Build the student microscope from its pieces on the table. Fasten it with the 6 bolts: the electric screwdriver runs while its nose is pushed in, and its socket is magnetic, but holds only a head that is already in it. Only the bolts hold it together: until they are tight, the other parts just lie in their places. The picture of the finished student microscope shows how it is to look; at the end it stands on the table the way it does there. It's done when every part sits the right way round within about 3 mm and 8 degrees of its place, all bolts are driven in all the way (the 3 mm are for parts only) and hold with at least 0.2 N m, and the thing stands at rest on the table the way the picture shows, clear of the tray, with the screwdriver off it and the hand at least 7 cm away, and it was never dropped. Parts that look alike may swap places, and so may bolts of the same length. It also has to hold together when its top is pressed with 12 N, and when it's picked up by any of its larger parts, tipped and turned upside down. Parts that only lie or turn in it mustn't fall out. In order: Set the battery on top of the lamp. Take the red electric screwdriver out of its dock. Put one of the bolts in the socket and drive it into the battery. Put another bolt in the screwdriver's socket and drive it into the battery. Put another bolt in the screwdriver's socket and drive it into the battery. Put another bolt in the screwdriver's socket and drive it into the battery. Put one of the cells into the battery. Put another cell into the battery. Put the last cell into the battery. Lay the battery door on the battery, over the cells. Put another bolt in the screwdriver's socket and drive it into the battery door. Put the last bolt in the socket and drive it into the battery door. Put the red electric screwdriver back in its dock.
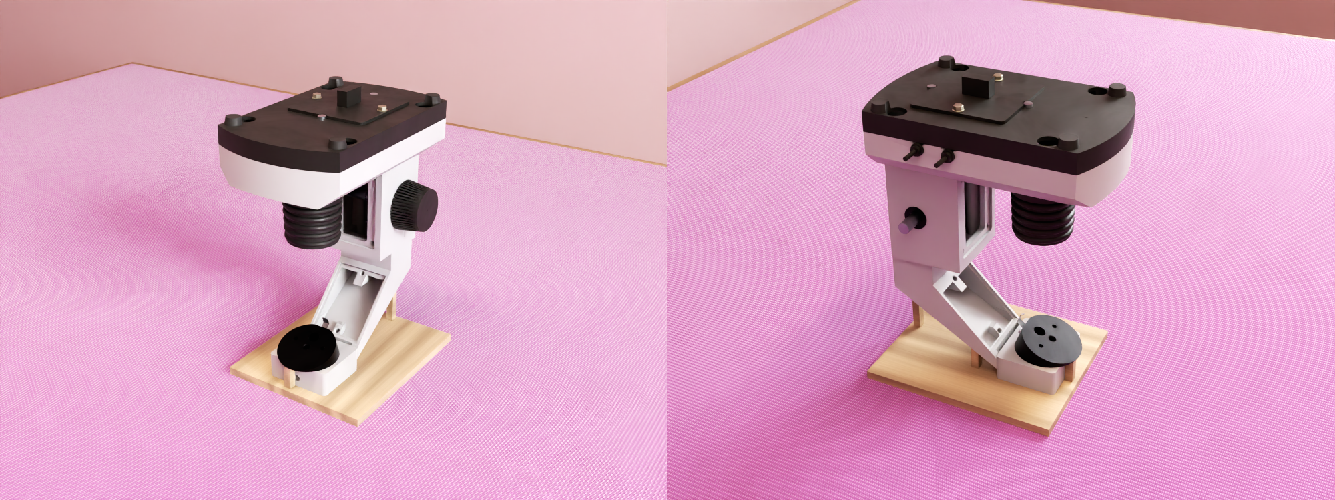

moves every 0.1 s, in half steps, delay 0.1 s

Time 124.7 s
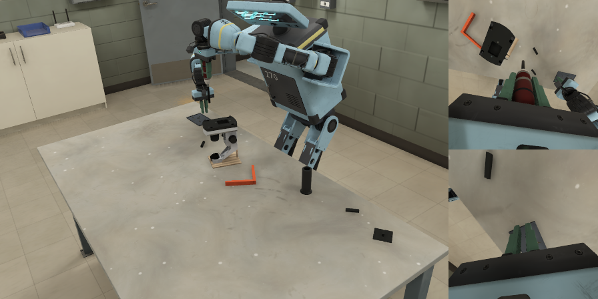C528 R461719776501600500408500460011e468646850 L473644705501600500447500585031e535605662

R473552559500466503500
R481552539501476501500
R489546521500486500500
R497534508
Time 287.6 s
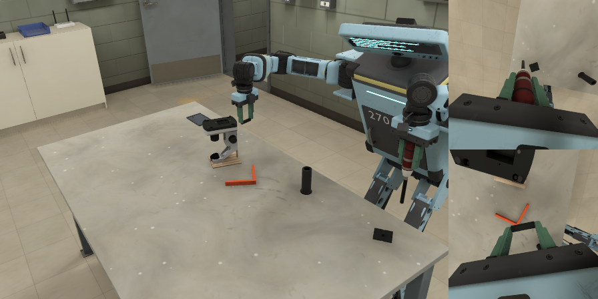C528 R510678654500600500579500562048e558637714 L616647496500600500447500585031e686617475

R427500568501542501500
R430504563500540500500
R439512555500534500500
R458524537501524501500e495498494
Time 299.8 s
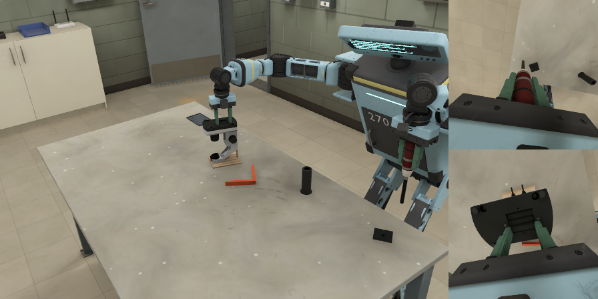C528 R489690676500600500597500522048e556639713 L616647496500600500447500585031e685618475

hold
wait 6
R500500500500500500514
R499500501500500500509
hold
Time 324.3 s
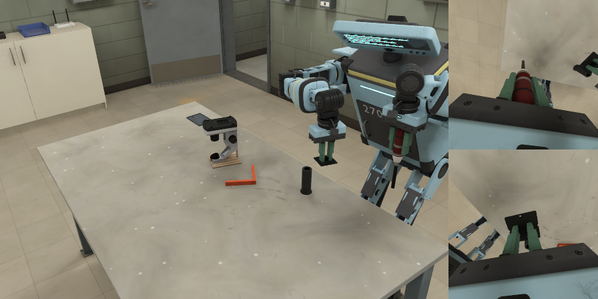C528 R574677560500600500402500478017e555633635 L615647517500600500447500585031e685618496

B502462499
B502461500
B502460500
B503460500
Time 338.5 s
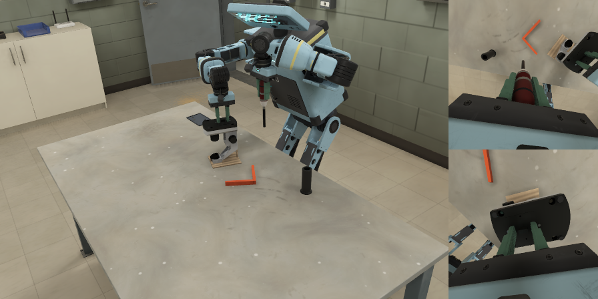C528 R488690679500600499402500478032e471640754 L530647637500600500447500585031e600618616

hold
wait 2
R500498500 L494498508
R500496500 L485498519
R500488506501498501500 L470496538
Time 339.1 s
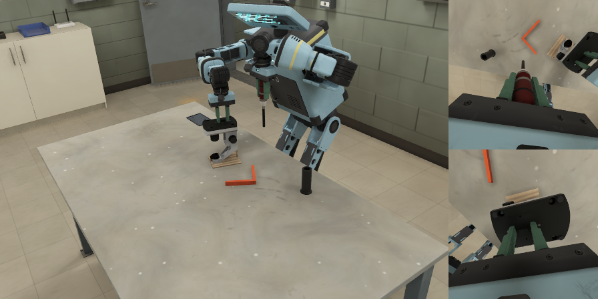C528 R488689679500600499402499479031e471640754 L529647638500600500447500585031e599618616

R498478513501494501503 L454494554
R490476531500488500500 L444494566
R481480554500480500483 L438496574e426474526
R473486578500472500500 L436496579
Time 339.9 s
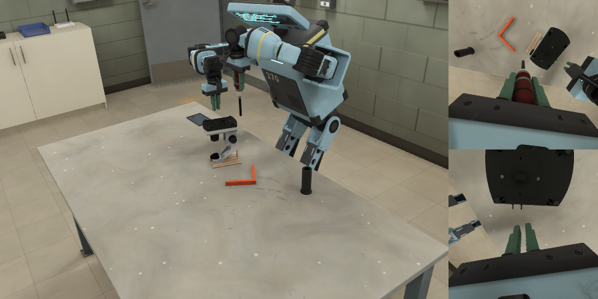C528 R480684703499600499414499449011e460638775 L506645667501600500447500585031e571609626

R467500602501462499500 L438494574499500501500
R468504599501462499500e484500603 L438492574
R468510599501462501500 L436492576e435484566
R469520597501462501500 L438494577
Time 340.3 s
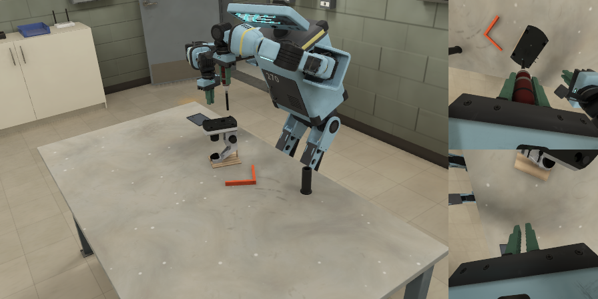C528 R473685725500600499432499427011e455640797 L492644683501600500447501585031e555607638

R469530592500462500500 L438494577
R469544592501462499500 L439500573
R470548589501462499500 L445496568
R472550589500462500500 L459496553
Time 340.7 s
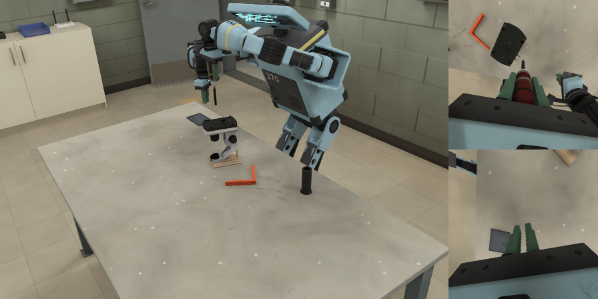C528 R466692745500600499456499410011e456643819 L478644699501600500447501585031e541606654

R474548588500462500500 L473496535
R474548588501462501500 L486496518
R474548588500460500500
R472548589500460500500 L499498499
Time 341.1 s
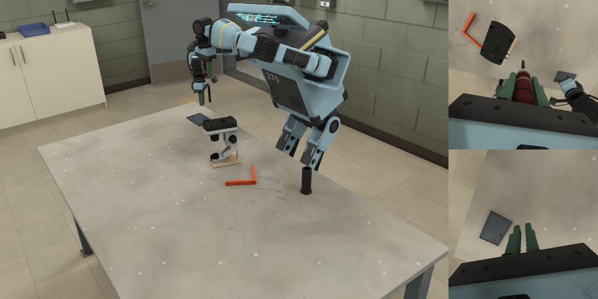C528 R460703764500600499483499402011e463647839 L473643706500600500447501585031e536606664

R470548589500462500500
R471550588500462500500
R471550588500462500500
R472548589501462501500
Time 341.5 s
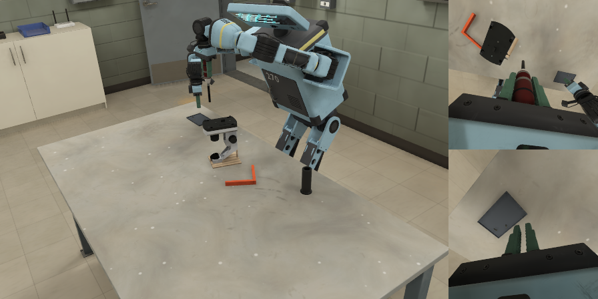C528 R454713783501600499511499401011e473647856 L473643706500600500447500585031e536606664

R471548590501462501500
R474550585500464500500
R476552578500466500500
R481550560499474501500
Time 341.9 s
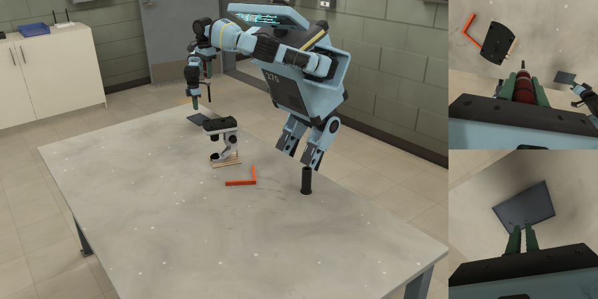C528 R448724802501600499538499407011e483645866 L473643706500600500447500585031e536606664

R488548540499482501500
R495542521
R497532505
R499516499
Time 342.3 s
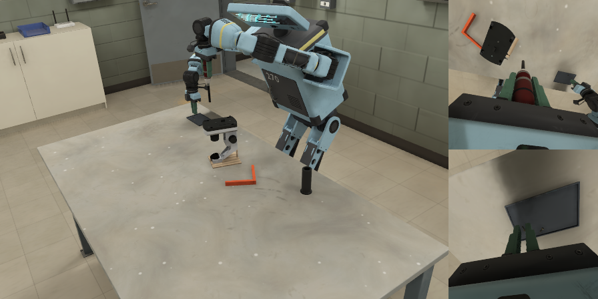C528 R445734810500600499548499412011e485645868 L473643706500600500447500585031e536606664

R501506499
hold
hold
hold
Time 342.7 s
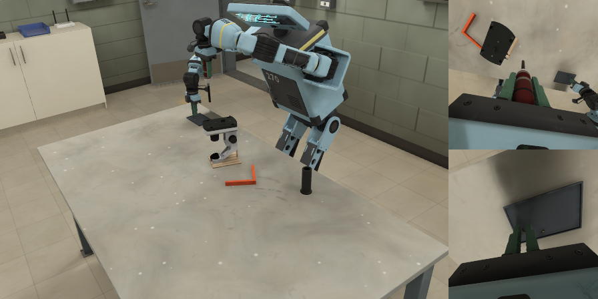C528 R446735809500600499548499412011e484646867 L473643706500600500447500585031e536606664

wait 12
R497504503503498500500
R496508504503496500500
R496510504503496500500
R497510503
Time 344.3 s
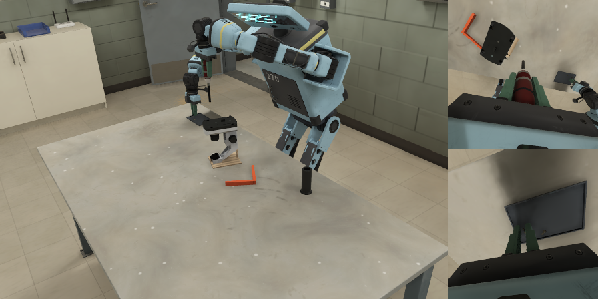C528 R445737810500600500549500413011e484646867 L473643706500600500447500585031e536606664

R499512501500498500500
R500512500
R503512500
R503512500
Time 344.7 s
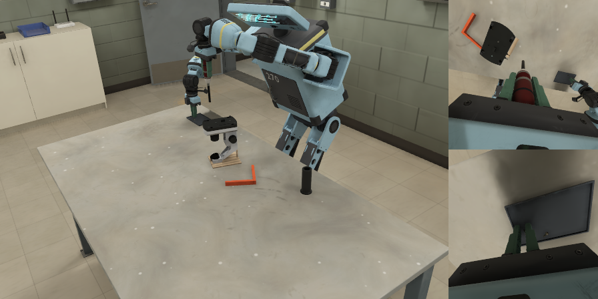C528 R445739810500600500550500414011e483647866 L473643706500600500447500585031e536606664

R500500500
hold
R500500500
hold
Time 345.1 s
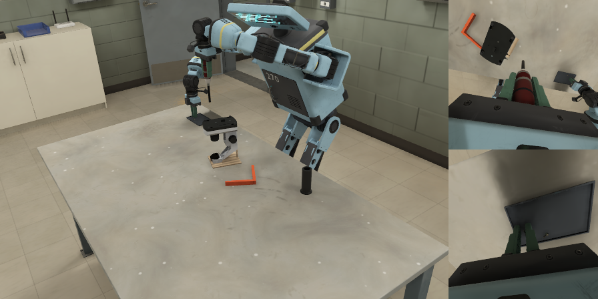C528 R445739810500600500550500414011e483647866 L473643706500600500447500585031e536606664

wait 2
R500500500500500500497
hold
R500500500500500500497
hold
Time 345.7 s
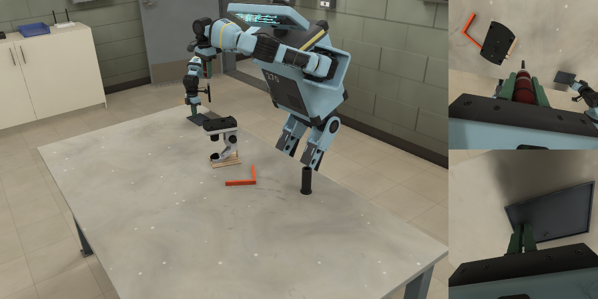C528 R445739810500600500550500414003e483647866 L473643706500600500447500585031e536606664

R500500500500500500497
hold
hold
R500500500500500500505
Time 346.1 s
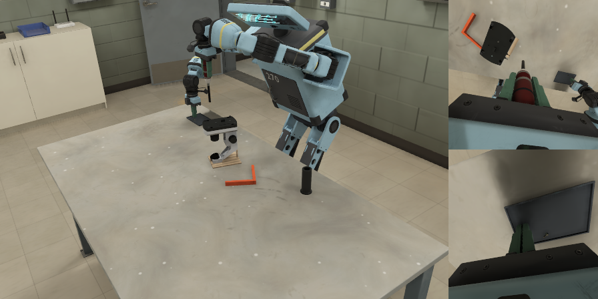C528 R445739810500600500550500414002e483647866 L473643706500600500447500585031e536606664

hold
hold
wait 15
R500498500500500500490
R500490500
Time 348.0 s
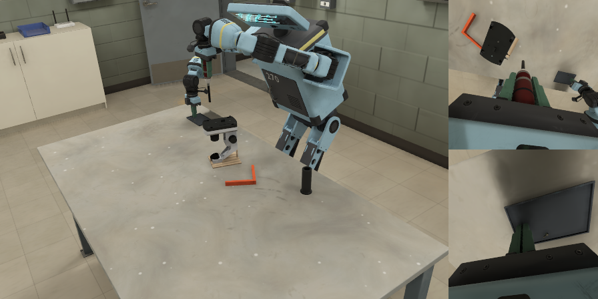C528 R445739810500600500550500414002e483647866 L473643706500600500447500585031e536606664

R501480499500504500500
R503472492500512500500
R504468483500524500500
R505470469500538500500
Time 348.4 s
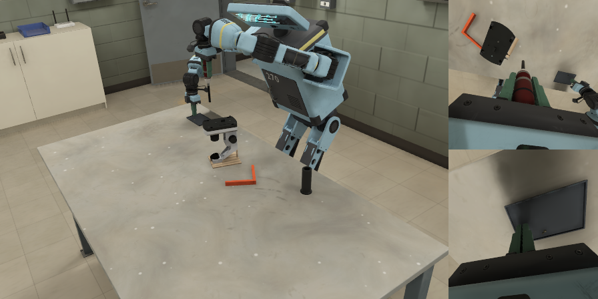C528 R445735809500600500547500412002e484646867 L473643706500600500447500585031e536606664

R507474459500552500500
R510478451500562500500
R511480450500566500500
R510482448500568500500
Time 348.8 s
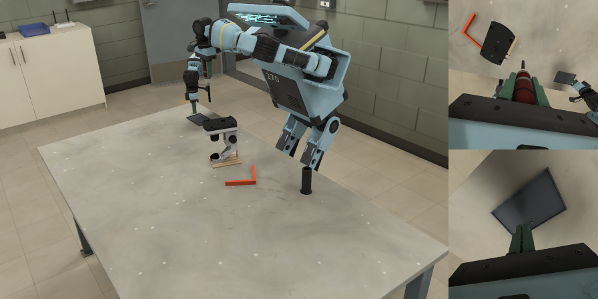C528 R446730801500600500512500401002e482647864 L473643706500600500447500585031e536606664

R508482449500568500500
R510482448500568500500
R510482448500570500500
R509482447500570500500e473506467
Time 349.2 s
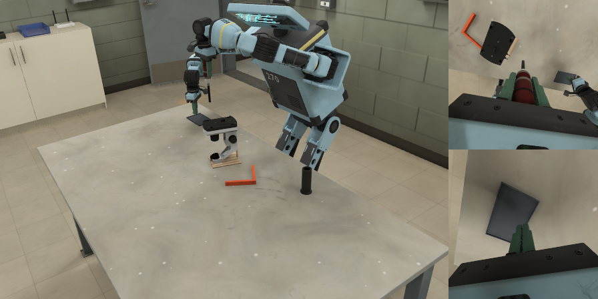C528 R449725790500600500463500407002e477650859 L473643706500600500447500585031e536606664

R509480447500568500500
R510480448500568500500
R511482450500568500500
R508482449500568500500
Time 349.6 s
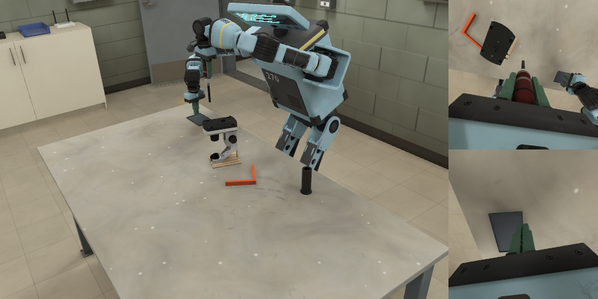C528 R451721779500600500422500437002e471652852 L473643706500600500447500585031e536606664

R508482449500570500500
R510482448500570500500
R510480448500568500500e477504459
R510480448497568497500
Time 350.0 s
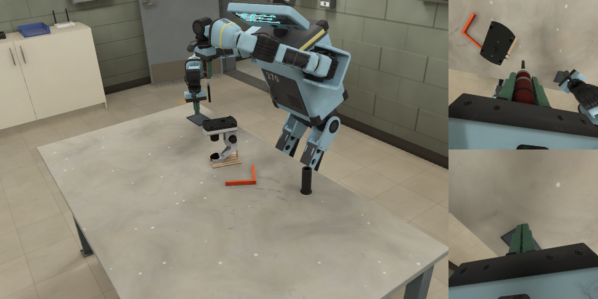C528 R453717768500600500401500484002e467655843 L473643706500600500447500585031e536606664

R511482447491568492500
R513482445484568485500
R513482443479568479500
R515480441476568473500
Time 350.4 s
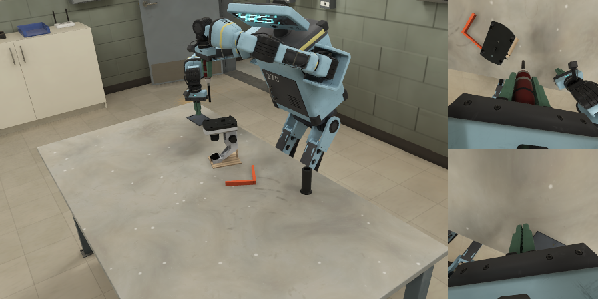C528 R455713757505600493406507534002e463656837 L473643706500600500447500585031e536606664

R516480440476568468500
R515480439477566462500e501508499
R513478440477564459500
R515476441480562456500
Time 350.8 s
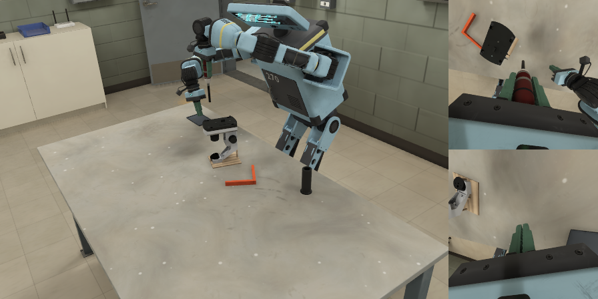C528 R458709744519594471438535571002e463659835 L473643706500600500447500585031e536606664

R516476443483560451500
R516474443485556447500
R517472444488554444500
R521470446489550440500
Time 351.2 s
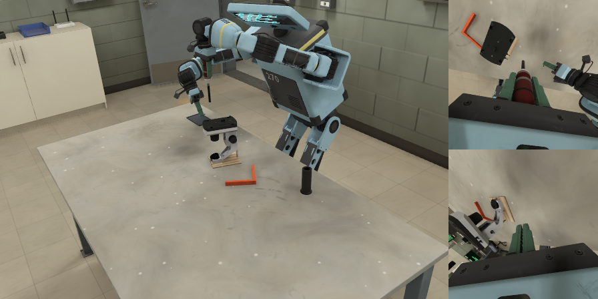C528 R461704731532579448491558581002e464662834 L473643706500600500447500585031e536606664

R524466449491546439500
R525466453492542434500e503516495
R527464455493538432500
R527464455495534429500
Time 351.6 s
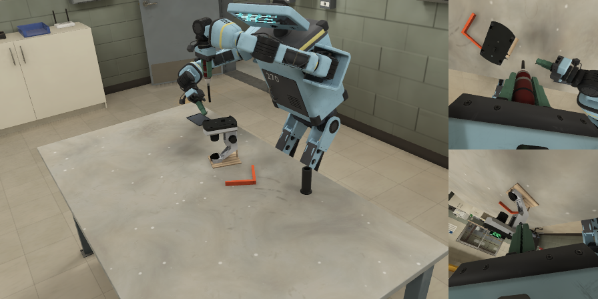C528 R466697720543557430545553571002e465667833 L473643706500600500447500585031e536606664

R527462455498530429500
R524464457498524432500
R523468463498518438500
R516478473498514453500
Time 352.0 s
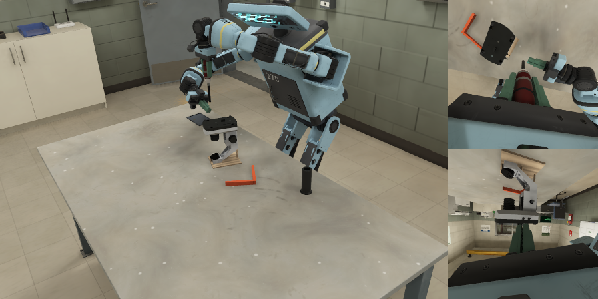C528 R472689710549531419580521556002e466673829 L473643706500600500447500585031e536606664

R511486482497508470500
R506494492498504486500
R501498499
hold
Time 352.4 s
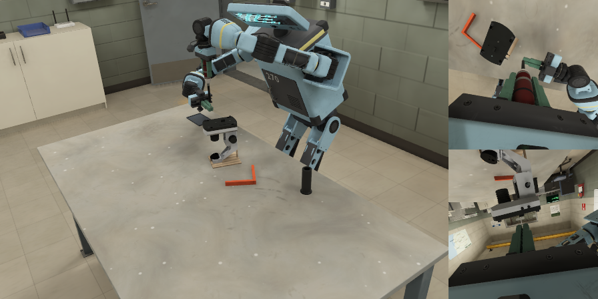C528 R474685706550518415586500550002e467677827 L473643706500600500447500585031e536606664

hold
hold
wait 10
L501502501
L501506501
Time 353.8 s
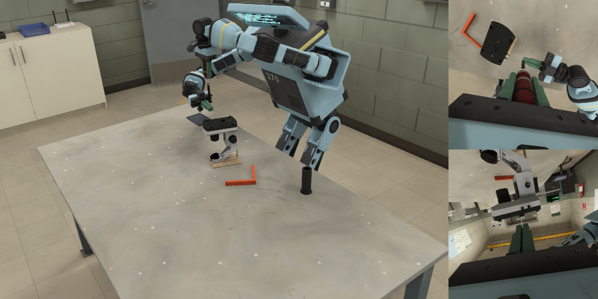C528 R474685706549518415586500550002e467677828 L473643706500600500447500585031e536606664

L501508501
L501508501
L504508502
L504508502
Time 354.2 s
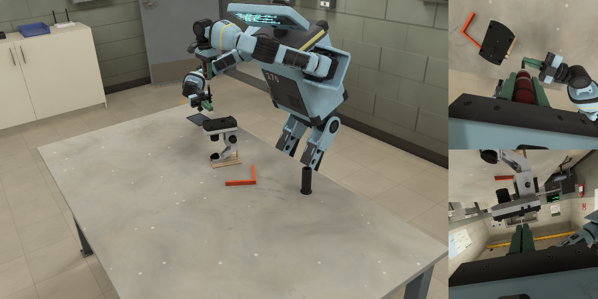C528 R474685706549518415586500550002e467677828 L473645706500600500447500585031e535607663

L501508501
L501510501
L501510501
L500510500
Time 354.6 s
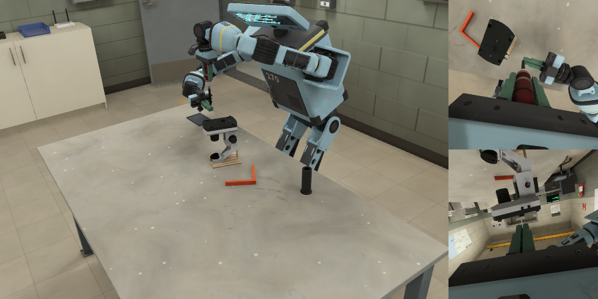C528 R474685706549518415586500550002e467677828 L474647706500600500447500585031e535608662

L500508500
L501508501
L500498500
hold
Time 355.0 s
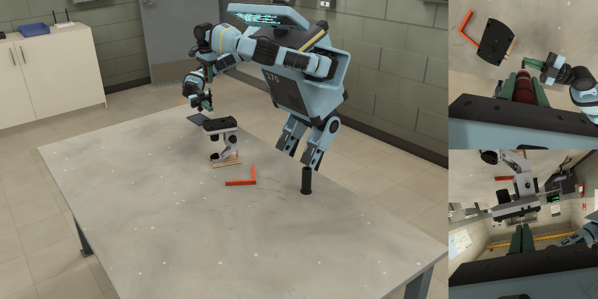C528 R474686706549518415586500550002e467677828 L474649706500600500447500585031e535608662

L500496500
hold
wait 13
L501500501
L501500504
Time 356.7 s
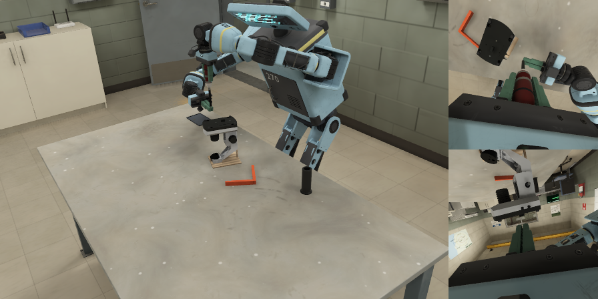C528 R474685706549518415586500550002e467677828 L474649706500600500447500585031e535608662

L500500503
L497498500
L497498497
L500500497
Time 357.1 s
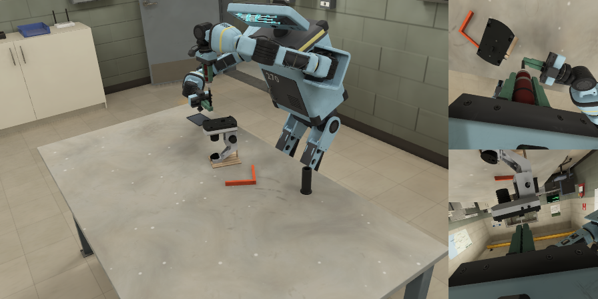C528 R474685706549518415586500550002e467677828 L474649707500600499447501585031e535608662

L503500497
L506500500499498501500
L503500500500476500500
L499500501500450500500
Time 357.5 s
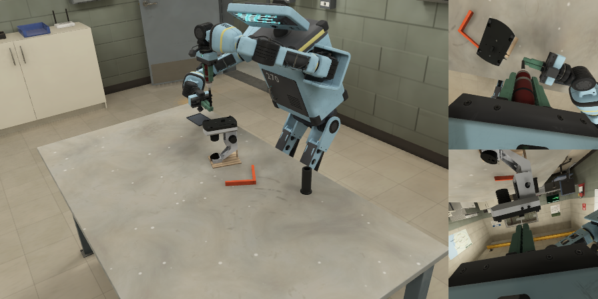C528 R475685706550518415586500550002e467677828 L474649706499600499445500583031e536608662

L499500501500434500500
L499500501500430500500
L500500500500430500500
L500500500500430500500
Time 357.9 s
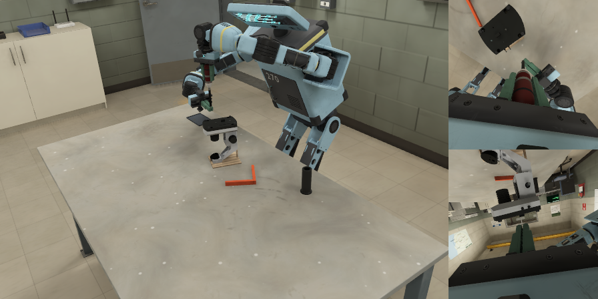C528 R474685706549518415586500550002e467677828 L474649706500600500412500548031e536607662

L500500500500430500500e505486503
L500500500501430501500
L500500500501430501500
L500500500500432500500
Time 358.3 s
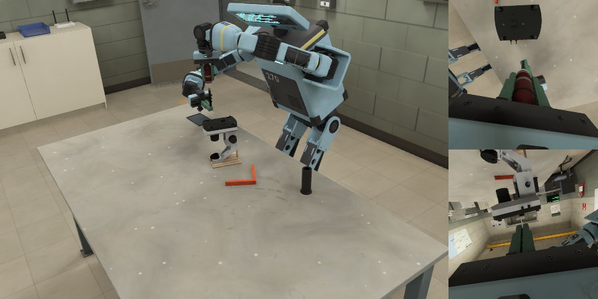C528 R474685706549518415586500550001e467676828 L474649706500600500400500498031e537604663

hold
L499500501501498501500
L500500500501512501500
hold
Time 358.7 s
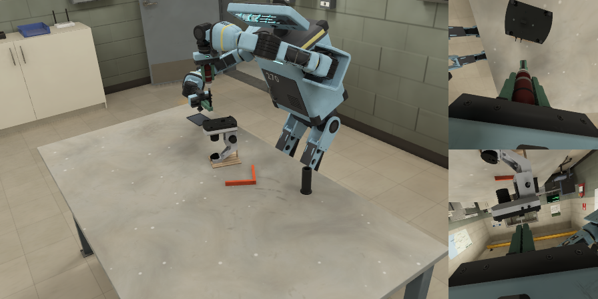C528 R474685706549518415586500550002e467676828 L474649706501600500403501478031e537604663

hold
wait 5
L499496501
L500494500
hold
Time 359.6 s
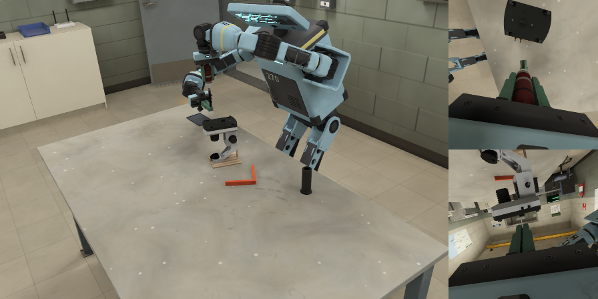C528 R474685706549518415586500550002e467676828 L474649706501600500402501479031e537604663

L500496500
hold
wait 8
R500502500500500500514
R500502500500500500512
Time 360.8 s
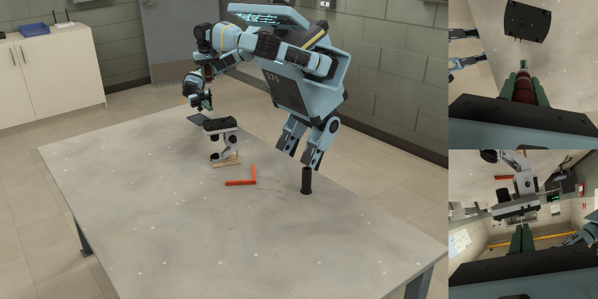C528 R474685706549517415586500550002e467677828 L474649706501600500402501479031e537604663

hold
R500500500
hold
hold
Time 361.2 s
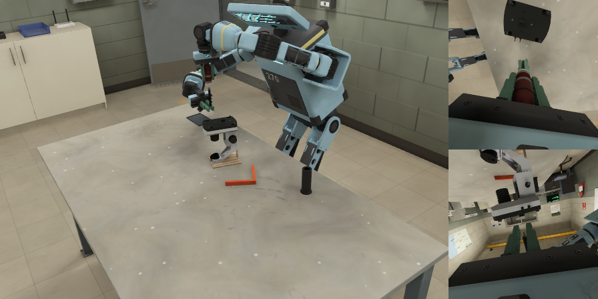C528 R474685706550517415586500550014e468677828 L474649706500600500402500479031e537604663

L500498500
R500500503
R495498510501500501500 L501492499500502500500
R489498521 L502486496500504500500
R482502537504498507500 L508484485500514500500
R477512555508498515500 L515486468499528501500
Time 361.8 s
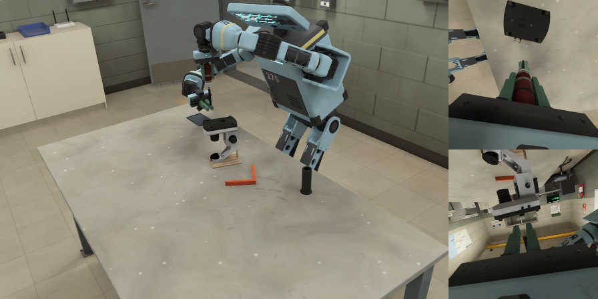C528 R473685708549518415586500550014e468676829 L474647706500600500402500481031e537603663

R473522569514496525500 L523490450499544501500
R471538579519494534500 L529496436500556500500e531504445
R470546586523490538503 L531502429501562499500
R471550590526488541500 L531502427501564499500
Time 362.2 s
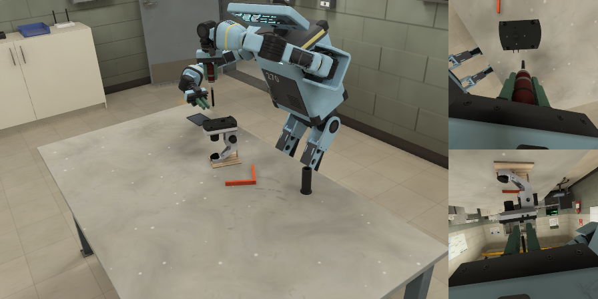C528 R468690723547535419584510553014e469669839 L478646696499600500401499511031e542603654

R471552593527486543495 L532504428500566500500
R469552595527484543500 L532506428500566500500
R469550595528482540500 L530512438499564499500
R469550595529480538500 L523520450500560500500e529520463
